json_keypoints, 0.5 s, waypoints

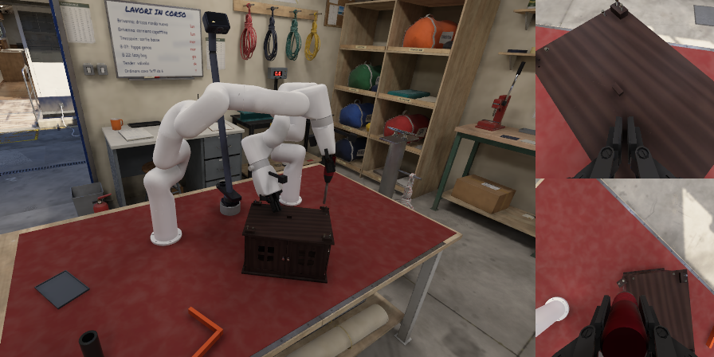R 431 192 375, 22 22 -95, 70 -72 0, 36. L 347 19 204, 58 10 -81, 17 -99 0, 7. Camera 1110 -556 762, -74 52 -42, 55 83 5
{"right": {"points": [404.6, 165.2, 489.0, 411.6, 211.8, 375.1, 450.9, 171.4, 375.0]}, "left": {"points": [277.2, 6.6, 301.3, 349.2, 5.3, 204.4, 344.5, 31.9, 204.3]}}

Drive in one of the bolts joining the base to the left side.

{"right": {"points": [404.6, 165.2, 490.0, 414.9, 208.3, 376.1, 447.5, 174.8, 376.0]}, "left": {"points": [278.3, 8.2, 296.5, 350.2, 6.3, 199.4, 345.3, 34.4, 199.4]}}
